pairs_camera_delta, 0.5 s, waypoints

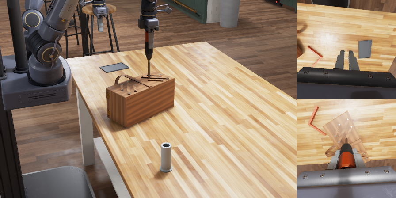R 3 -240 1840, 1 90 44, 34 41 -85, 32. L -251 -364 2188, 2 90 44, -34 -41 85, 11. Base. Camera 1673, -1 -90 -44

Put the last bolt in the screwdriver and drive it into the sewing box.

R: position x=+1 y=+3 z=+2 rotation rx=+0.0 ry=-0.2 rz=-0.3 grip=-31 | L: position x=+0 y=+0 z=+0 rotation rx=-0.1 ry=-0.1 rz=-0.1 | base forward=+0 left=+0 turn_left=+0.0
